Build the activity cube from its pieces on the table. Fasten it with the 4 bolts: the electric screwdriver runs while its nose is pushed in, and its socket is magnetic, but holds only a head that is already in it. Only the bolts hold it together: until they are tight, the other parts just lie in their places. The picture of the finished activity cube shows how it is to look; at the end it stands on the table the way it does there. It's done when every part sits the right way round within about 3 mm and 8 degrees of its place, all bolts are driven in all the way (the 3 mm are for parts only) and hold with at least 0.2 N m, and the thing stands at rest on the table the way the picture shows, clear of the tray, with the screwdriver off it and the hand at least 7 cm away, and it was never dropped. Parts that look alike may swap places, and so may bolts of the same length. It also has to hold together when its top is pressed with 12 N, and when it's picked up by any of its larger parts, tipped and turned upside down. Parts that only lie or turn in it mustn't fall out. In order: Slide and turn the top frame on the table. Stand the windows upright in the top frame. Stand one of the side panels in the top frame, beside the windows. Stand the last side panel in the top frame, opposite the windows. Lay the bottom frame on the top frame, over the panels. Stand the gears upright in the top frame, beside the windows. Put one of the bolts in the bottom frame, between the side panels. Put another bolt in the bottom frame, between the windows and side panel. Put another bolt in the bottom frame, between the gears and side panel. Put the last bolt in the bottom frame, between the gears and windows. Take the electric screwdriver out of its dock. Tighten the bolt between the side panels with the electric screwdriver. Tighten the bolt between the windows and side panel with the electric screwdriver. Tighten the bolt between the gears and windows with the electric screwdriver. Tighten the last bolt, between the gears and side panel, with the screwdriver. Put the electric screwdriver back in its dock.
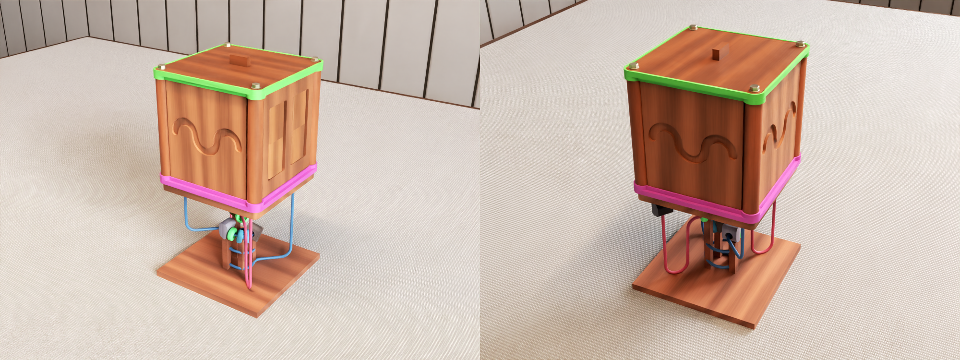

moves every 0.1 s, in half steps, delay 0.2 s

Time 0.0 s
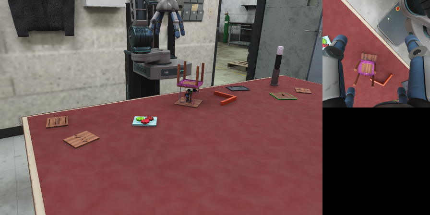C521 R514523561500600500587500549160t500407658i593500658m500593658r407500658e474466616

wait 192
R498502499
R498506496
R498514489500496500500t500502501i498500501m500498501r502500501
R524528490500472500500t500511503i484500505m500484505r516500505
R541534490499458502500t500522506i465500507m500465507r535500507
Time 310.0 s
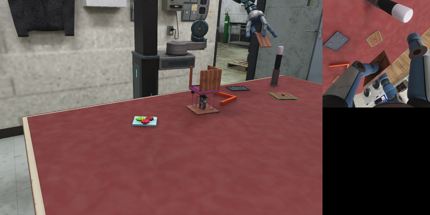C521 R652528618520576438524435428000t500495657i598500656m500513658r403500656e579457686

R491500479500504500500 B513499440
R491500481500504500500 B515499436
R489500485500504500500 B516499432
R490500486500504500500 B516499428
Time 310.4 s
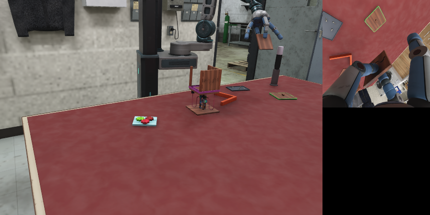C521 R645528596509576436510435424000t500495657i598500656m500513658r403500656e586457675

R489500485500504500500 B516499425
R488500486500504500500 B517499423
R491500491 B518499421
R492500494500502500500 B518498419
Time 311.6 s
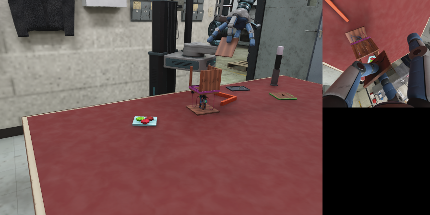C521 R579528528459576450452435441000t500495657i598500656m500513658r403500656e597457627

R510500500500498500500 B515498432
R513498502500496500500 B514498436
R516498502 B513499440
R517500500500496500500 B512499445
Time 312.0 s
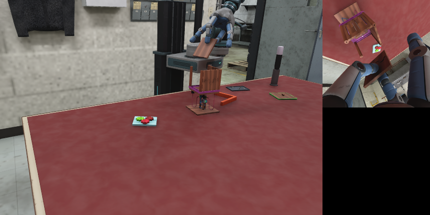C521 R555528520450576460441435452000t500495657i598500656m500513658r403500656e594457613

R517500500 B511499449
R517500500500496500500 B510499453
R520500499500496500500 B509499459
R522500496500494500500 B508499465
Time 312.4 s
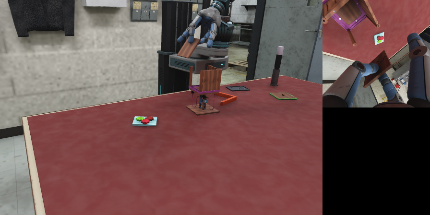C521 R539528518444576467434435461000t500495657i598500656m500513658r403500656e589457604

R525500496500494500500 B506499472
R527500497500494500500 B504499478
R527500497500496500500 B503499484
R528500495500496500500 B502499489
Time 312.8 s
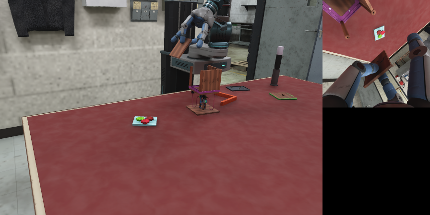C521 R532528516443576470432435465000t500495657i598500656m500513658r403500656e587457598

R526500494500494500500
R524498497500494500500
R520498497
R512500496500498500500
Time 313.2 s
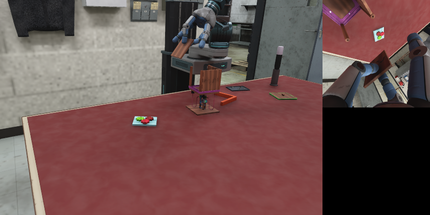C521 R535528515443576470433435464000t500495657i598500656m500513658r403500656e587457598

R506500499
hold
hold
hold
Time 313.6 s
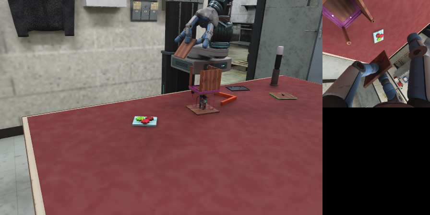C521 R537528515443576469433435463000t500495657i598500656m500513658r403500656e588457598

R500500500
hold
B500500500
hold
R500498500504494501500
R500496500512486501500
R500494500519476504500
R500494500527466504500
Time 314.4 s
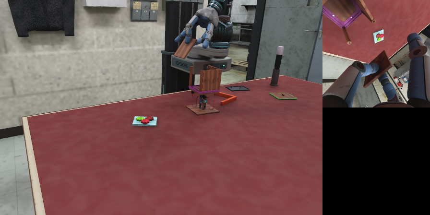C521 R537528515444577469434436461000t500495657i598500656m500513658r403500656e588457598

R503492500531460505500
R501492498532456503500
R501492498532454503500
R501492498532452503500
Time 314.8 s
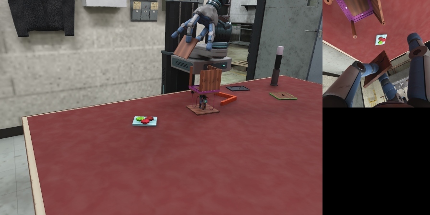C521 R537527515448580471445442440000t500495657i598500656m500513658r403500656e586457598

R502494497531452505500
R504496498529452504500
R503496500528452502500
R502496501526450501500
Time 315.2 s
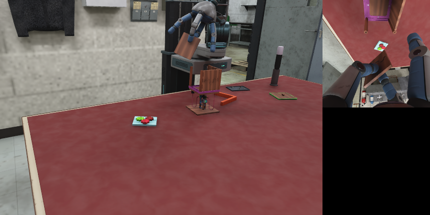C521 R538525515455586474472459413000t500495657i598500656m500513658r403500656e583457597

R503496500526450501500
R504498498526448501500
R504498498524448500500
R504498498523448499500
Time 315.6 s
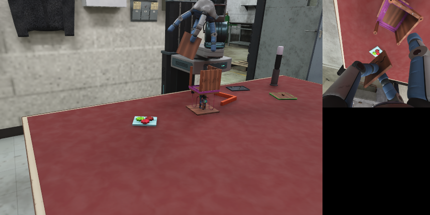C521 R539525514464591477512481403000t500495657i598500656m500513658r403500656e580457596

R504498498521448498500
R504502498521448498500
R504502498518446498500
R503502500517446497500
